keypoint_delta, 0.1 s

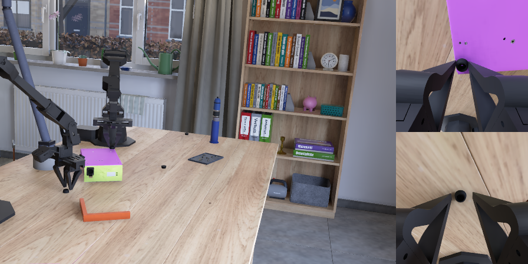R -391 514 1380, 0 100 0, 75 0 -66, 32. L -305 451 1694, 0 100 0, -99 0 -17, 18. Camera 1298, 2 22 98, 100 -7 0

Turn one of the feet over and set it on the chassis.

R499505500503500497496500503 L499502500504500501495500499
